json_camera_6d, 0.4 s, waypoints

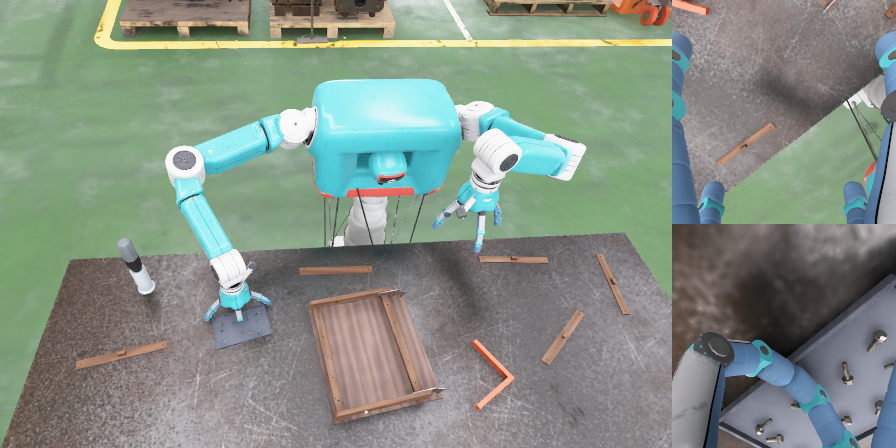R -273 244 1227, -5 66 75, 31 72 -62, 0, tips 0 -2 108, 85 0 116, 0 7 112, -85 0 116. L 304 -2 1015, -5 65 76, -99 4 -10, 126, tips 0 73 123, 73 0 123, 0 -73 123, -73 0 123. Base. Camera 1105, 4 -65 -76
{"right": {"position": [-0.273, 0.244, 1.227], "rotation": [0.948, -0.206, 0.243, 0.315, 0.723, -0.615], "gripper": 0.000, "thumb": [0.000, -0.002, 0.108], "index": [0.085, 0.000, 0.116], "middle": [0.000, 0.007, 0.112], "ring": [-0.085, 0.000, 0.116]}, "left": {"position": [0.304, -0.002, 1.015], "rotation": [0.097, 0.757, -0.646, -0.994, 0.044, -0.098], "gripper": 0.126, "thumb": [0.000, 0.073, 0.123], "index": [0.073, 0.000, 0.123], "middle": [0.000, -0.073, 0.123], "ring": [-0.073, 0.000, 0.123]}, "base": [0.000, 0.000, 0.000]}

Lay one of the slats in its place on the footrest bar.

{"right": {"position": [-0.283, 0.220, 1.249], "rotation": [0.949, -0.206, 0.240, 0.312, 0.727, -0.611], "gripper": 0.000, "thumb": [0.000, 0.003, 0.104], "index": [0.082, 0.000, 0.119], "middle": [0.000, -0.008, 0.100], "ring": [-0.082, 0.000, 0.119]}, "left": {"position": [0.304, -0.002, 1.015], "rotation": [0.097, 0.757, -0.646, -0.994, 0.044, -0.097], "gripper": 0.126, "thumb": [0.000, 0.073, 0.123], "index": [0.073, 0.000, 0.123], "middle": [0.000, -0.073, 0.123], "ring": [-0.073, 0.000, 0.123]}, "base": [0.000, 0.000, 0.000]}
